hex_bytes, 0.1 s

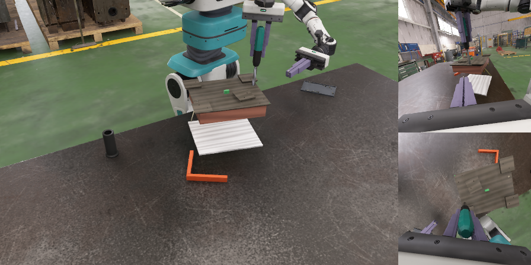R 200 492 1133, -3 100 1, -98 -3 19, 27. L 350 617 1224, -73 14 -66, -67 1 74, 2. Base. Camera 802, 0 59 81, 100 0 0

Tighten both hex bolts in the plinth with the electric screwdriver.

7FF7DF801800800800DE8800800800800800800FFC800800800
